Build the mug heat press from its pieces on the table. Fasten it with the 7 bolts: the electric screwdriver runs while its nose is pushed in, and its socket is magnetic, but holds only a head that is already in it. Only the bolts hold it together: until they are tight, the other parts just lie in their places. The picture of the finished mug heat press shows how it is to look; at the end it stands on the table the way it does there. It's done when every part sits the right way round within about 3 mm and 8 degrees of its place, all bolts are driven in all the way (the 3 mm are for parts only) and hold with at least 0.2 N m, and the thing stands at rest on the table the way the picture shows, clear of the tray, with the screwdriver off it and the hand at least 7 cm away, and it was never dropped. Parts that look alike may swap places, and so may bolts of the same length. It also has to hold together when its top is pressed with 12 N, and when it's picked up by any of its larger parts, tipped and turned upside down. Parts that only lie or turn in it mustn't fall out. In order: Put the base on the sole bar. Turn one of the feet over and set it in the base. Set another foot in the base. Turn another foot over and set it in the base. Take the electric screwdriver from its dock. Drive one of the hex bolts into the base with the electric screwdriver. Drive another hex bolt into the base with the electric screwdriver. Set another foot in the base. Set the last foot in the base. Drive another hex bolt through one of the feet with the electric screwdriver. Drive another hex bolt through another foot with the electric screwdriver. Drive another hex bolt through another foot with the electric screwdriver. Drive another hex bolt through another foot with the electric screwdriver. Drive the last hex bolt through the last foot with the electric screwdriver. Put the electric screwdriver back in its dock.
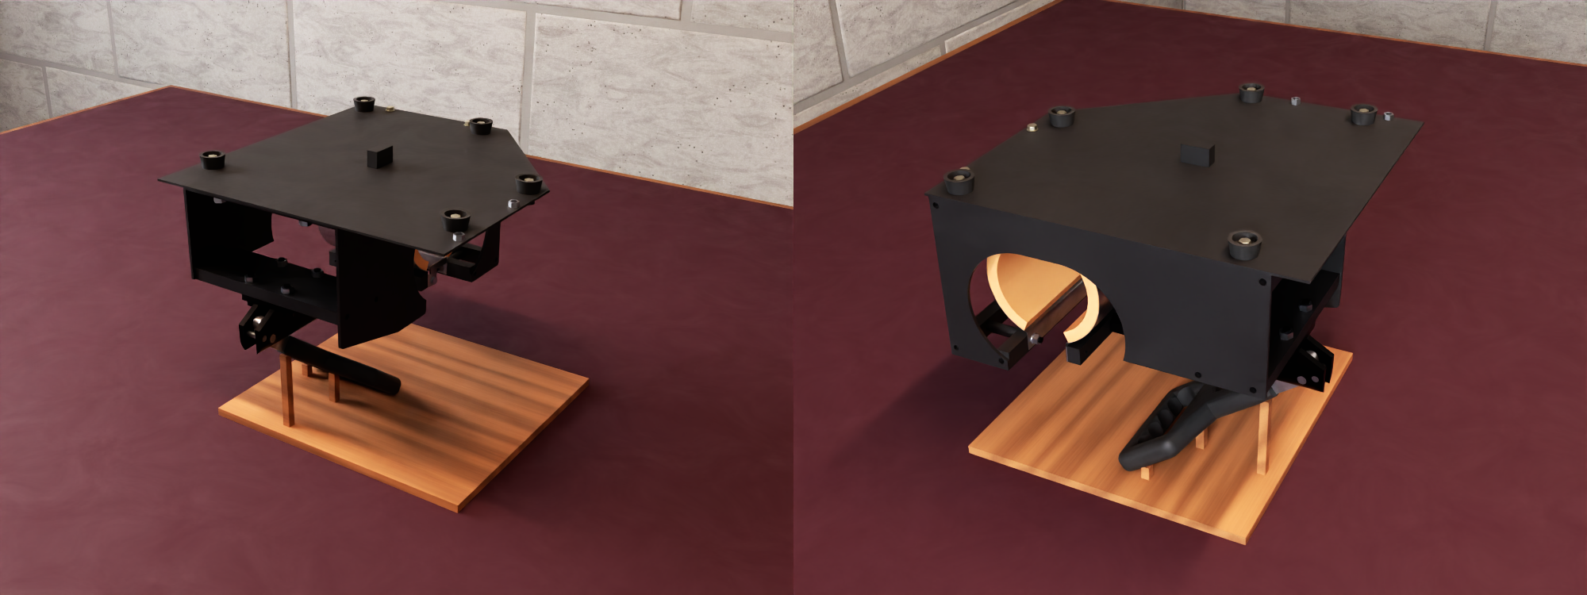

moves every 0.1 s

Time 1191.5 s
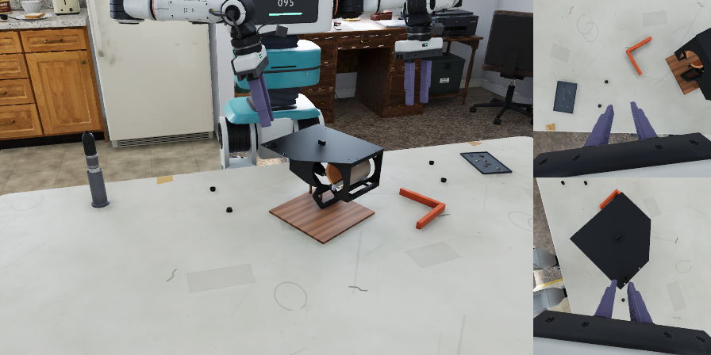C528 R500606515524597495482499402025e417542548 L610612567507598483408500461040e646548640

R463499527500481498500e461504523
R461509528501475497500
R462517527501470497497
R463524525502467497500
R467530522502465497500
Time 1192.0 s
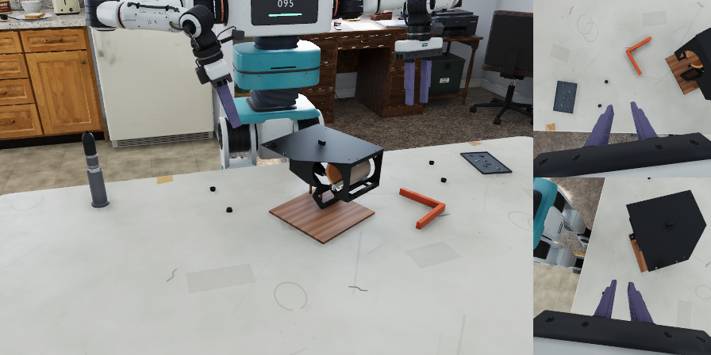C528 R480614530529595510535500406026e397548561 L610612567507598483408500461040e646548640

R472534521502464497500
R475538519503466497500e495512505
R477542518503469498500
R481544515502473498500
R484545512502478499504
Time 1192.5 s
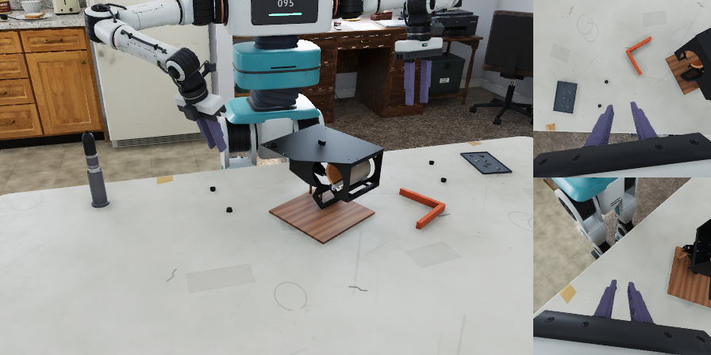C528 R467636539522593531581500441026e394557564 L610612567507598483408500461040e646548640

R487545508501484499500
R491544505500488499500e507513494
R494540504500492500500
R496534502500496500497
R498527501
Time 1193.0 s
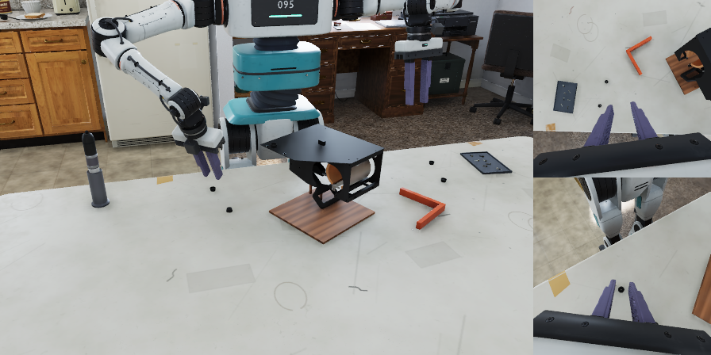C528 R463658542518592536590500456030e398564561 L610612567507598484408500461040e646549640

R500519500
R501511500500500500507
hold
R500501500
R500500500
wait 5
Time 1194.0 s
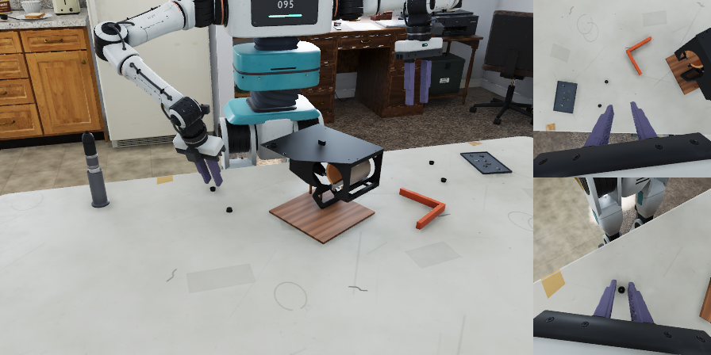C528 R464662542518592536590500456027e399567560 L610612567507598484408500461040e646549640

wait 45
R500501499
R500502499
R500504499
R500505499
R500504499
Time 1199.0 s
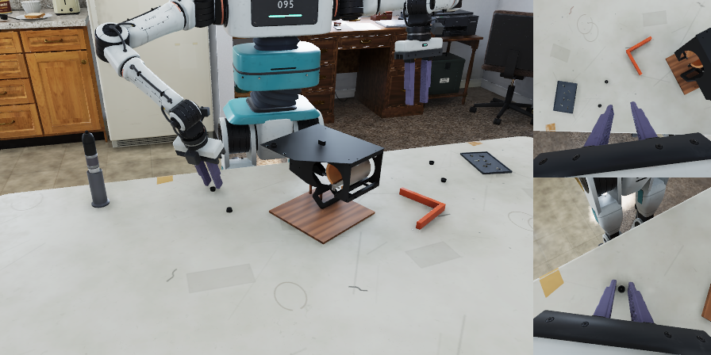C528 R464664542518592536590500456027e400568560 L610612567507598484408500461040e646549640

R500504499
R500504500
R500504500
R500504500
hold
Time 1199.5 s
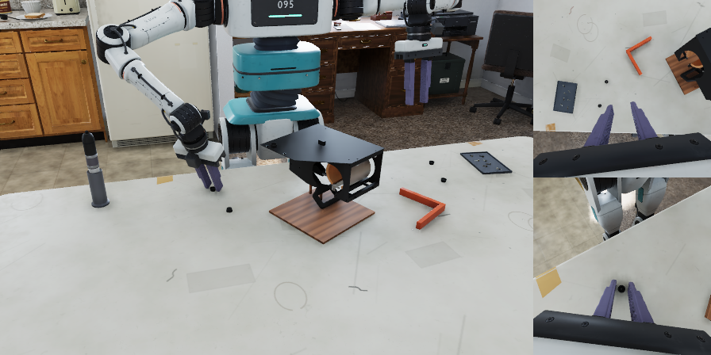C528 R464666541518592536590500456027e401569560 L610612567507598484408500461040e646549640

hold
R500500500500500500484
hold
hold
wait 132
R500499500
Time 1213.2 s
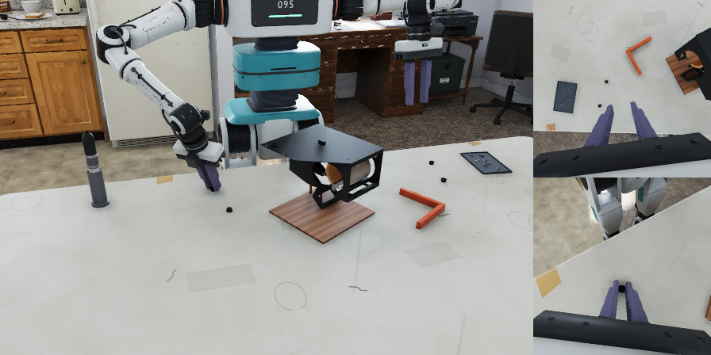C528 R464666541518592536590500456016e401569560 L610612567507598484408500461040e646549640

R500495500
R500489500
R500481500e495489502
R500475500500501500500
R502467499500503500500
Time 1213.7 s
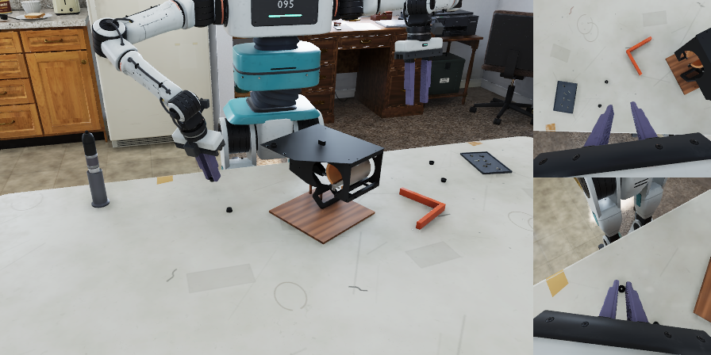C528 R464657541518592535589500455016e398565561 L610612567507598484408500461040e646549640

R504459496500505500500
R506452493501507500500
R509449492501510500500e495482503
R513450491501514500500
R517453489501518500500
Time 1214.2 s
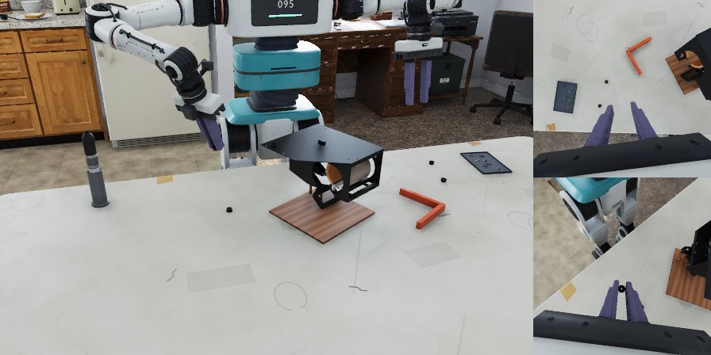C528 R469630537525592530578500437016e395556563 L610612567507598483408500461040e646549640

R520457485501522500500
R523460482500526500500
R526464478500529500500e505486495
R530467474500531499500
R535473470500532499500
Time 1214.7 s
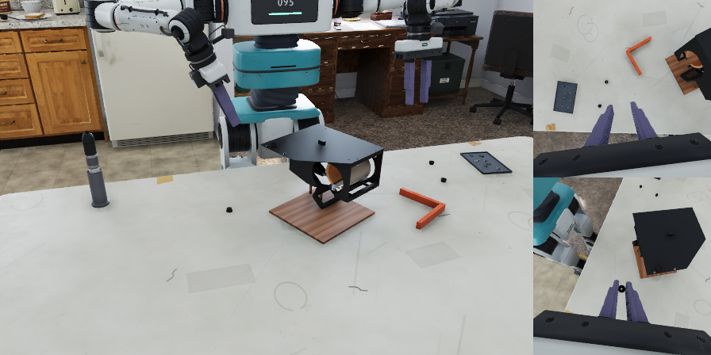C528 R483609525537592514535500406016e397549561 L610612567507598483408500461040e646548640

R538480468500531500500
R539488467500529500500e525488481
R539495468499527500500
R538501467499523500500
R539505467499518499500
